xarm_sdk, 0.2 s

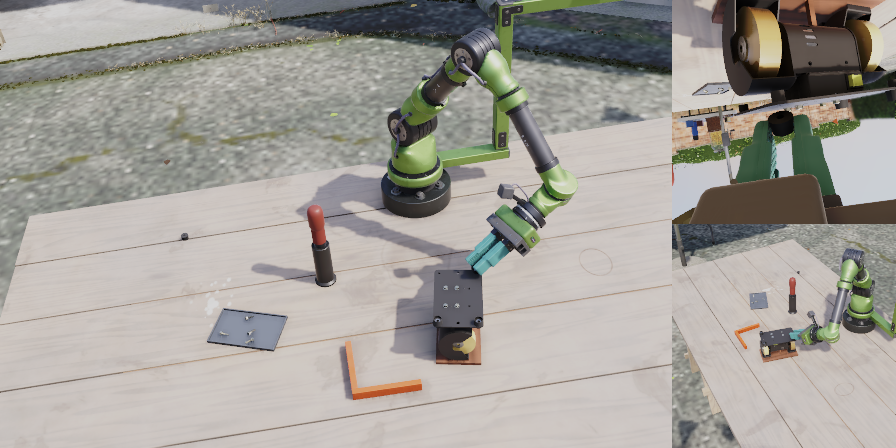R 399 49 128, 31 -82 -47, 93 36 0, 16. Camera 1516 -245 1210, -77 2 -64, 11 99 -11
arm.set_servo_cartesian([399.2, 48.9, 128.2, -179.8, 61.9, 111.1])
arm.set_gripper_position(146)

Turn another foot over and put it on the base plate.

arm.set_servo_cartesian([398.3, 52.8, 126.3, -180.8, 76.7, 110.1])
arm.set_gripper_position(4)
